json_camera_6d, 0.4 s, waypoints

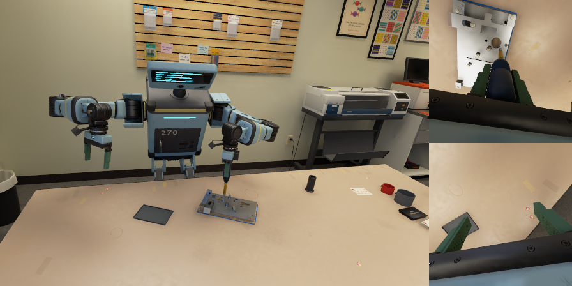R -489 77 1035, -16 96 23, -86 -25 44, 110. L 60 139 1180, -8 92 38, 25 -35 90, 34. Base. Camera 731, 7 -92 -38
{"right": {"position": [-0.489, 0.077, 1.035], "rotation": [-0.482, 0.128, -0.867, -0.861, -0.249, 0.443], "gripper": 0.110}, "left": {"position": [0.060, 0.139, 1.180], "rotation": [-0.965, -0.165, 0.206, 0.252, -0.347, 0.903], "gripper": 0.034}, "base": [0.000, 0.000, 0.000]}

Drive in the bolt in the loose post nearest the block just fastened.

{"right": {"position": [-0.488, 0.077, 1.035], "rotation": [-0.482, 0.128, -0.867, -0.861, -0.249, 0.442], "gripper": 0.110}, "left": {"position": [0.060, 0.145, 1.183], "rotation": [-0.967, -0.164, 0.197, 0.244, -0.349, 0.905], "gripper": 0.000}, "base": [0.000, 0.000, 0.000]}
